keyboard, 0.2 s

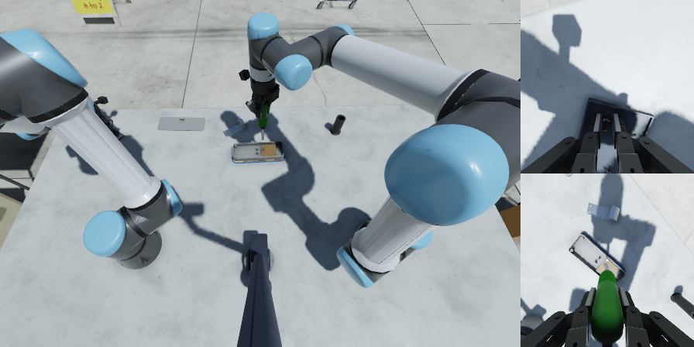R 9 605 561, 1 100 0, 70 -1 72, 31. L -678 816 642, 0 100 0, 97 0 -22, 15. Camera 845, 0 89 46, 100 0 0

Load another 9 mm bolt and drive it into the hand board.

R> x10 L> x15
